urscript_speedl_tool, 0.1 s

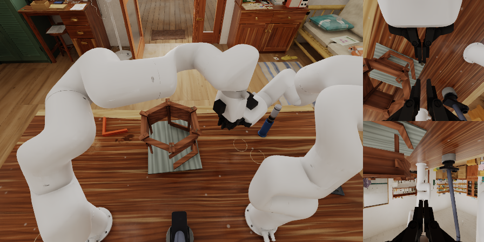R 207 563 452, -80 31 -52, 55 0 -84, 2. L 157 505 417, 0 100 0, 53 0 -85, 11. Camera 804, 0 77 64, 100 0 0

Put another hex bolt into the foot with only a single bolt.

speedl(in_tool([-0.008, 0.004, 0.033, 0.03, -0.01, -0.01]), a=5) # right
rq_move(255) # right
speedl(in_tool([0.002, 0.004, 0.000, 0.00, 0.00, 0.00]), a=5) # left
rq_move(223) # left
